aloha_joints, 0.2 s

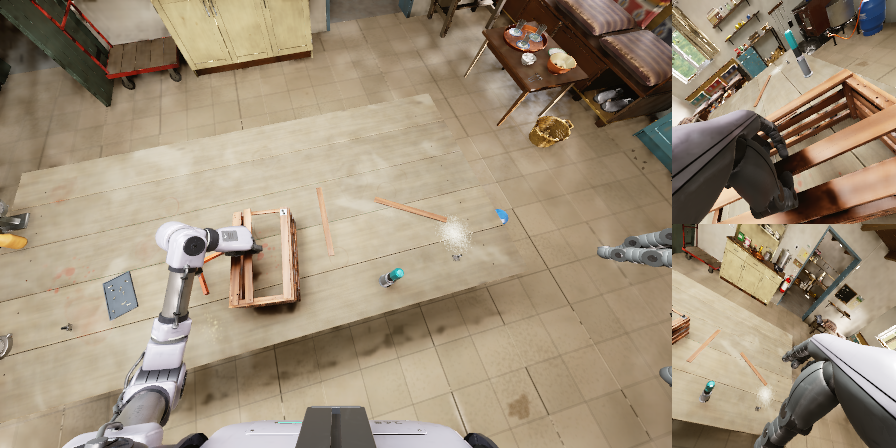R joints 65 93 135 -68 107 -133, 218 -313 630, 1 0 -100, 100 0 1, 96, tips 15 -12 123, 26 105 124, 5 106 125, -16 106 122, -40 102 103. L joints -1 27 115 60 -91 -55, 394 282 155, -1 2 -100, -29 96 2, 10, tips 16 -27 109, 22 -60 110, 5 -45 63, -12 -43 56, -28 -40 51. Torso joints 702. Base. Head 0 69. Camera 216 0 869, 36 0 -93, 0 -100 0
[-0.024, 0.475, 2.007, 1.054, -1.594, -0.952, 0.10, 0.016, -0.027, 0.109, 0.022, -0.060, 0.110, 0.005, -0.045, 0.063, -0.012, -0.043, 0.056, -0.028, -0.040, 0.051, 1.128, 1.627, 2.354, -1.182, 1.869, -2.313, 1.00, 0.015, -0.012, 0.123, 0.026, 0.105, 0.124, 0.005, 0.106, 0.125, -0.016, 0.106, 0.122, -0.040, 0.102, 0.103, 0.702, 0.000, 0.000, 0.000, -0.001, 1.202]

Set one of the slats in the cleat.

[-0.016, 0.471, 1.996, 1.057, -1.607, -0.960, 0.00, 0.019, -0.042, 0.103, 0.021, -0.047, 0.103, 0.005, -0.045, 0.063, -0.012, -0.043, 0.056, -0.028, -0.041, 0.051, 1.128, 1.627, 2.354, -1.182, 1.869, -2.313, 1.00, 0.015, -0.012, 0.123, 0.026, 0.105, 0.124, 0.005, 0.106, 0.125, -0.016, 0.106, 0.122, -0.040, 0.102, 0.103, 0.702, 0.000, 0.000, 0.000, -0.001, 1.201]
